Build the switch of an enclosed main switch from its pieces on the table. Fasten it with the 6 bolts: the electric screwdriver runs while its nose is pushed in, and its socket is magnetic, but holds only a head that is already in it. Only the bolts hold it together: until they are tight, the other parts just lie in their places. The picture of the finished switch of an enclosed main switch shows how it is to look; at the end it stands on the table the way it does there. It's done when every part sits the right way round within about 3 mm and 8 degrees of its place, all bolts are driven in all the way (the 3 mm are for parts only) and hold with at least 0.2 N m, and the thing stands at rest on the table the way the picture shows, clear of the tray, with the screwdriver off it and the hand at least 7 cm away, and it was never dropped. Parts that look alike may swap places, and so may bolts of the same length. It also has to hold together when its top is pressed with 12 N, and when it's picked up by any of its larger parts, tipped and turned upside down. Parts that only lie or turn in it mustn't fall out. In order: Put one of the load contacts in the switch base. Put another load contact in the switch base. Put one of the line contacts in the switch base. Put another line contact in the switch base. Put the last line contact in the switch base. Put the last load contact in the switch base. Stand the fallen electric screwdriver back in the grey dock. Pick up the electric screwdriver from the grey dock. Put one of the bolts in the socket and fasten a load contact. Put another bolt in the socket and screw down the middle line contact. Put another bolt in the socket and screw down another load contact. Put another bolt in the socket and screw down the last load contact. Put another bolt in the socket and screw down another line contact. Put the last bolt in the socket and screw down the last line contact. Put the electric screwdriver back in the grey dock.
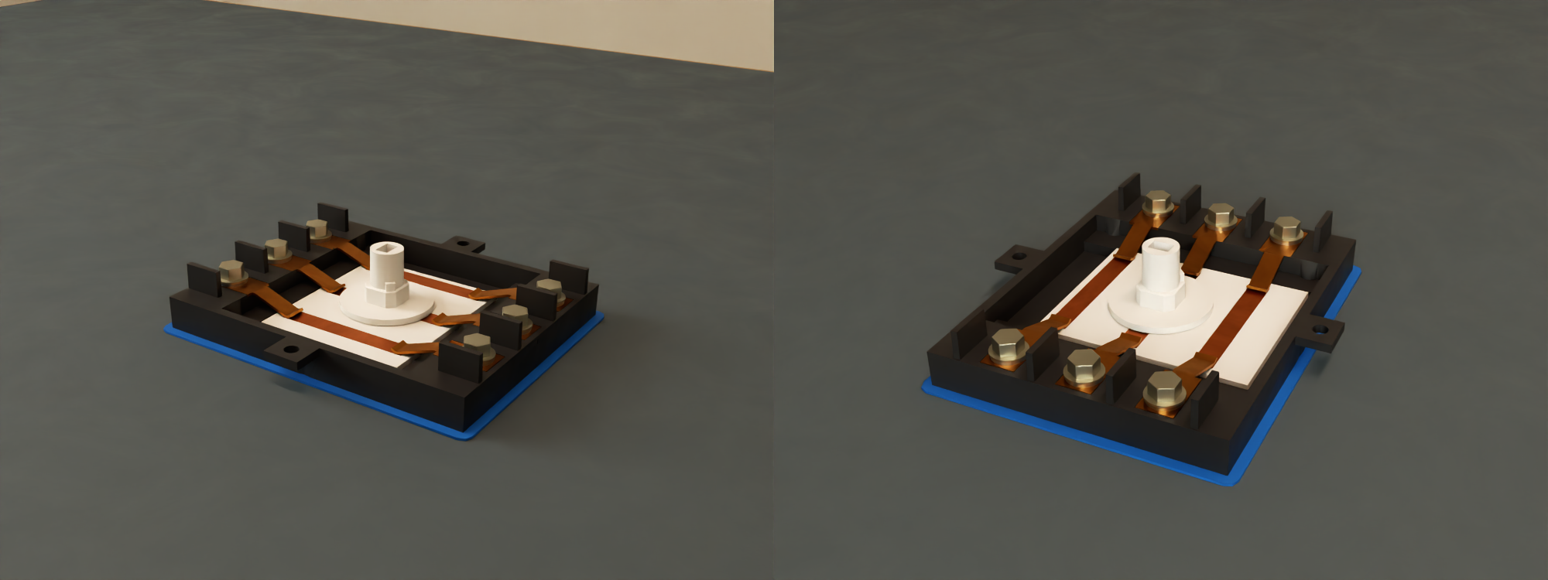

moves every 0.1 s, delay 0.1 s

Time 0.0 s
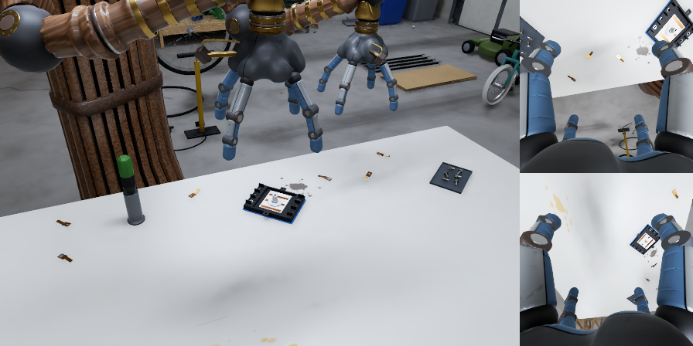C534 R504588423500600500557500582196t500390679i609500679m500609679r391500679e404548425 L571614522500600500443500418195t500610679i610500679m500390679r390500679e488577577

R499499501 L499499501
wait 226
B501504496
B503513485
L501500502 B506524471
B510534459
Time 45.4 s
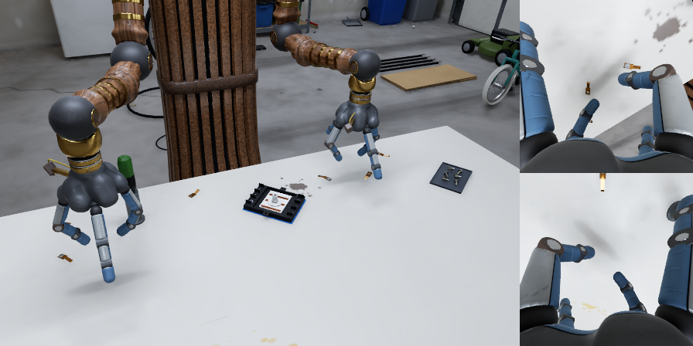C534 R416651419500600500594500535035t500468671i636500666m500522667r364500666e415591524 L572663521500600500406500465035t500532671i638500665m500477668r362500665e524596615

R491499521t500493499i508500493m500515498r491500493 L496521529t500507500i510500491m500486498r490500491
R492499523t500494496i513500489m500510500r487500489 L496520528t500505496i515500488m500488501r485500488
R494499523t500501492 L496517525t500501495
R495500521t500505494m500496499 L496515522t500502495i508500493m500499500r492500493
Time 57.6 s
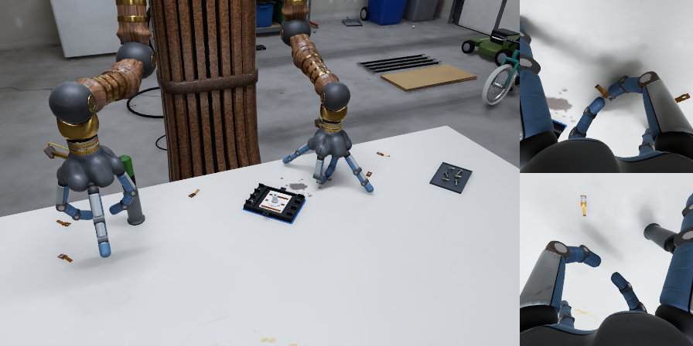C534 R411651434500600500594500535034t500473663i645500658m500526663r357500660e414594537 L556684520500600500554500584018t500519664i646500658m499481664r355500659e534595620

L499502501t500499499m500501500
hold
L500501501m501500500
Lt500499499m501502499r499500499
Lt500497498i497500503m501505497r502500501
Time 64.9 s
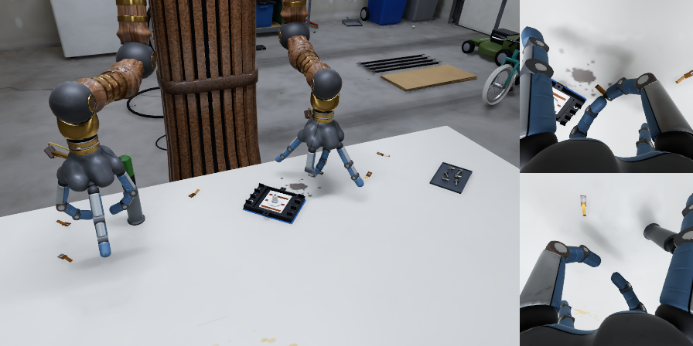C534 R411651434500600500594500535034t500473663i645500658m500526663r357500660e414594537 L543669504500600500550500587007t500514662i632500669m500487661r366500668e532596608

L468497463500496500500m500502500
L468501464500496500500t500499499
L470505467500496500500
L474507472
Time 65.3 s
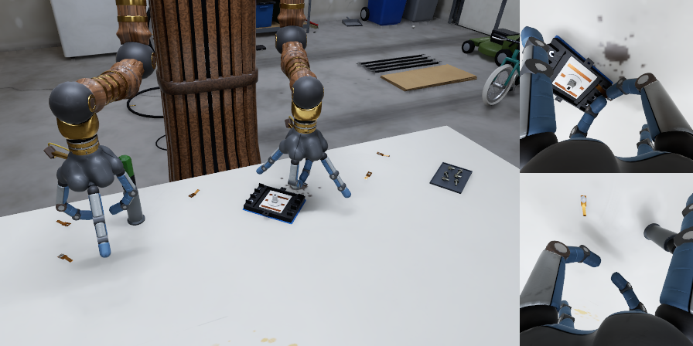C534 R411652434500600500594500535034t500473663i645500658m500526663r357500660e414594537 L529670488501600501544499590007t500514662i632500669m500487662r363500666e528596592

L482507479499498500500i506500495
L489504487
L495501495m500502498
L499500500499500501500
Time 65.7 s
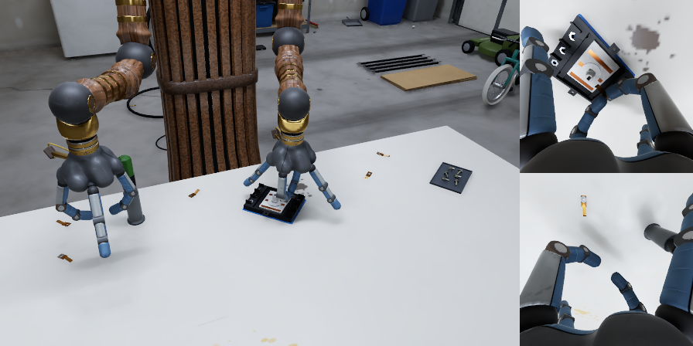C534 R411652434500600500594500535034t500473663i645500658m500526663r357500660e414594537 L523673481501600501542499591007t500514662i632500669m500487662r363500666e526595585

hold
hold
hold
hold
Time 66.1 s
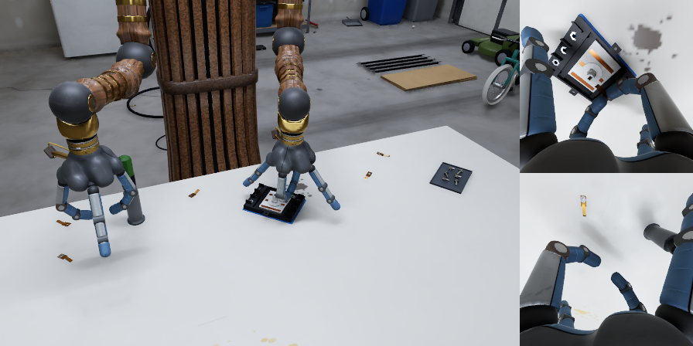C534 R411652434500600500594500535034t500473663i645500658m500526663r357500660e414594537 L523673481500600500542500591007t500514662i632500669m500487662r363500666e526595585

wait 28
L500502501
L500504501
L500507501
L501509501
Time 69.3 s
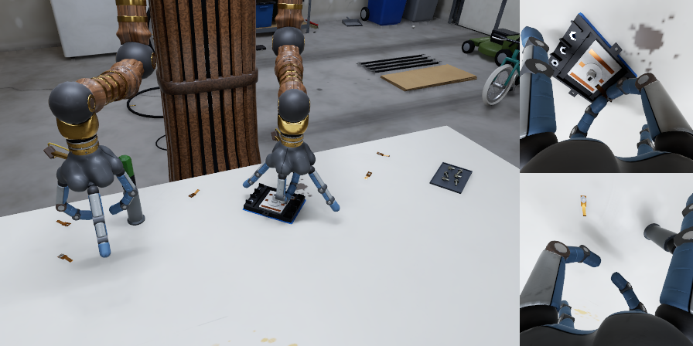C534 R411652434500600500594500535034t500473663i645500658m500526663r357500660e414594537 L523675481500600500542500591007t500514662i632500669m500487661r363500666e526595585

L501509501
L500508501499499500500
L500507502
L500505502500500500500
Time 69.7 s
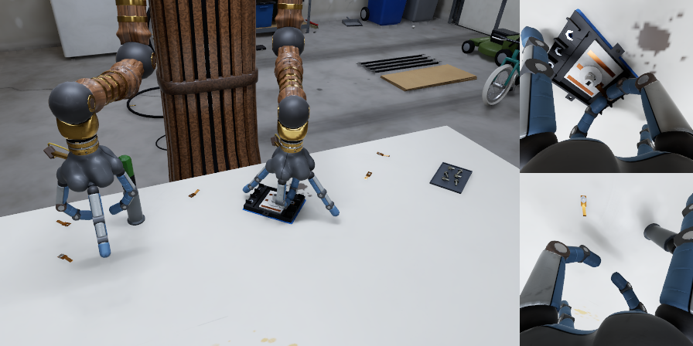C534 R411652434500600500594500535034t500473663i645500658m500526663r357500660e414594537 L523679481500600500541500591007t500514662i632500669m500487661r363500666e526595585

L501503501
L501502500
L500502501
hold
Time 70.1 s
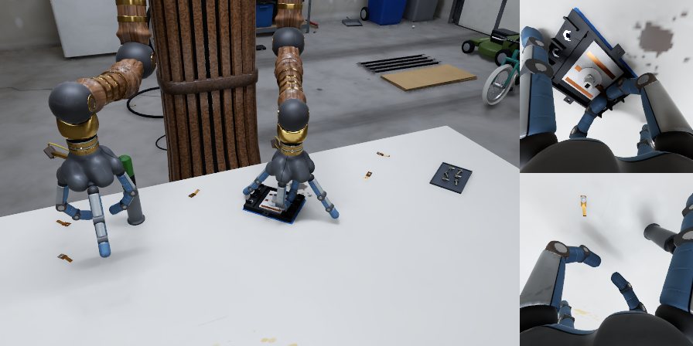C534 R411652434500600500594500535034t500473663i645500658m500526663r357500660e414594537 L523680481500600500541500591007t500514662i632500669m500487661r363500666e525595584

hold
L501500501m500502499
hold
Lt500500501i511500491m500498502r495500495
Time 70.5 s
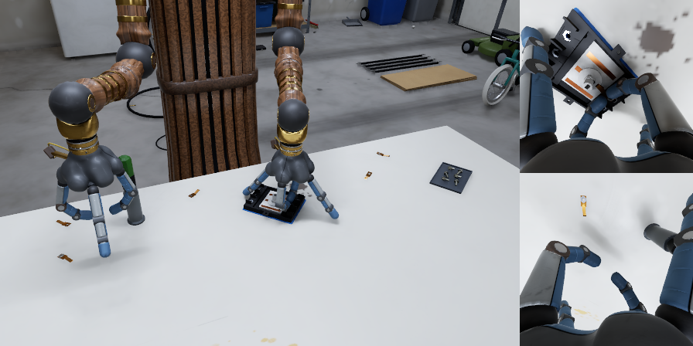C534 R411652434500600500594500535034t500473663i645500658m500526663r357500660e414594537 L523680481500600500541500591006t500514662i632500669m500488661r363500666e525595584

hold
Lt500501501r495500495
Lt500501501
Li505500496m501498502r494500495
hold
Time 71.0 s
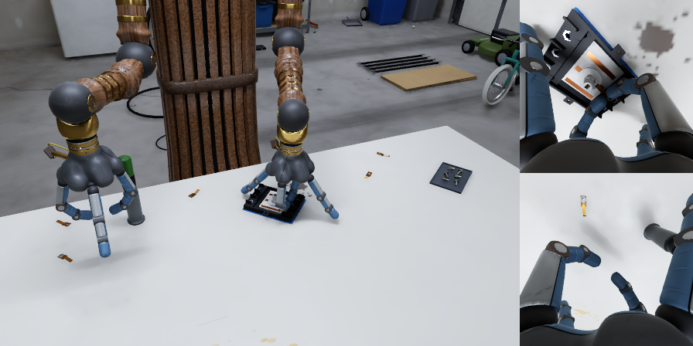C534 R411652434500600500594500535034t500473663i645500658m500526663r357500660e414594537 L523680481500600500541500591007t500514663i638500664m500487662r363500665e525595584

Lm501497502
Li505500496r495500496
Li505500496r495500496
Lr495500496
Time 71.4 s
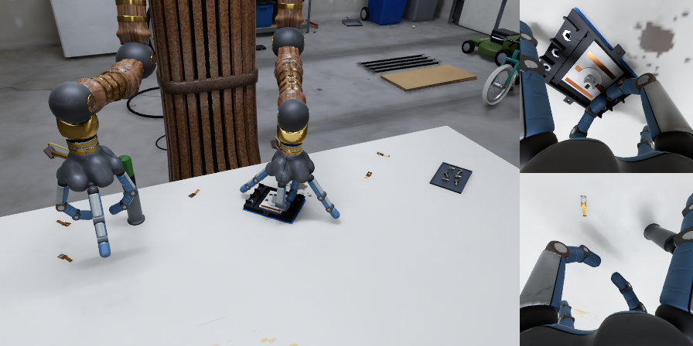C534 R411652434500600500594500535034t500473663i645500658m500526663r357500660e414594537 L523680481500600500541500591008t500514663i643500661m500486662r360500663e526595584

Lr495500496
Lt500501500i502500498m499500500
hold
Lt500502500m499499499r498500498
Lt500501500
Lt500503500m499497500
Lt500501500m500499500
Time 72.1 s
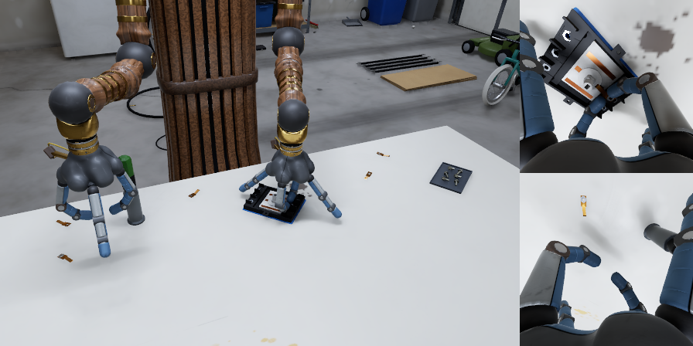C534 R411652434500600500594500535034t500473663i645500658m500526663r357500660e414594537 L523681481500600500541500591014t500517663i644500659m500483663r356500659e525595584

Lt500503500m500497500
L501497501
L501494501m500499500
L501491501t500502500m500499500
L500486501t500504500m500496500
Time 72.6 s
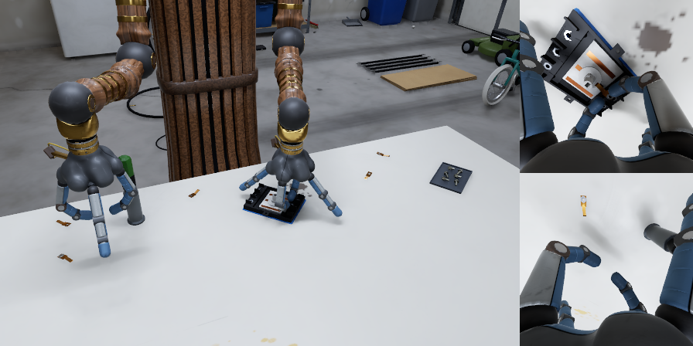C534 R411652434500600500594500535034t500473663i645500658m500526663r357500660e414594537 L523678481500600500541500591018t500519663i644500659m500482663r356500659e526595585

L500479501t500501500m500499500
L500476501t500505500m500494500
L500477501t500505500m500494500
L500484501
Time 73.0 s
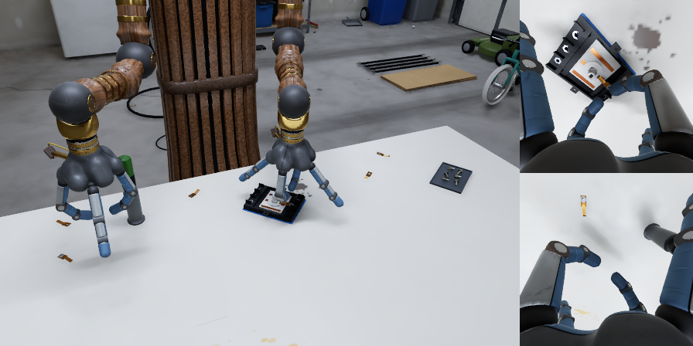C534 R411652434500600500594500535034t500473663i645500658m500526663r357500660e414594537 L523669481500600500541500591028t500524663i644500659m500477662r356500659e526595585

L501493500
L501498500
hold
hold
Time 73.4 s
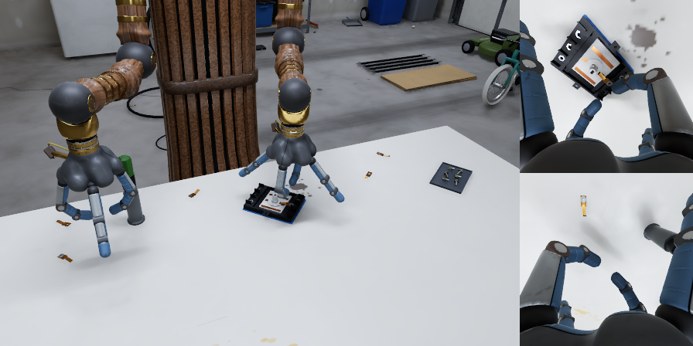C534 R411652434500600500594500535034t500473663i645500658m500526663r357500660e414594537 L523667481500600500541500591033t500526663i644500659m500474663r356500659e526595585

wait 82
Lt500505504m500495504
Lt500523514m500476515
Lt500551519m500450519
Lt500567513m500430513
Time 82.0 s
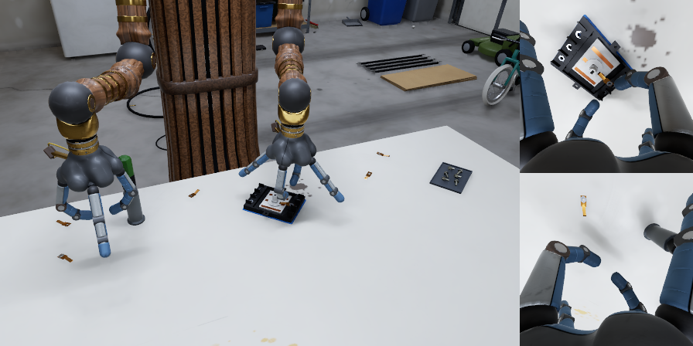C534 R411652434500600500594500535034t500473663i645500658m500526663r357500660e414594537 L523667481500600500541500591077t500549677i644500659m500453677r356500659e526595585

Lt500555503m500438502
Lt500536496
hold
hold
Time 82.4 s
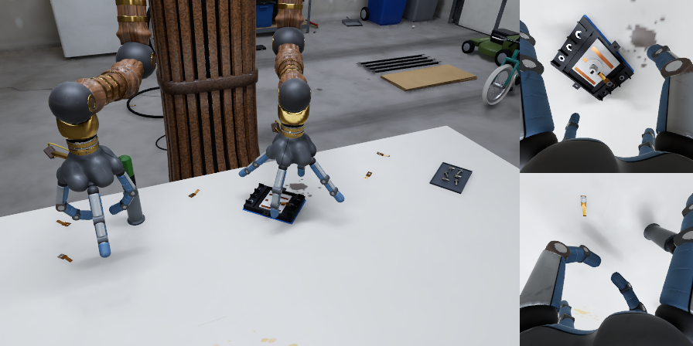C534 R411652434500600500594500535034t500473663i645500658m500526663r357500660e414594537 L523667481500600500541500591195t500607679i644500659m500392679r356500659e526595585

hold
Lt500501500
hold
hold
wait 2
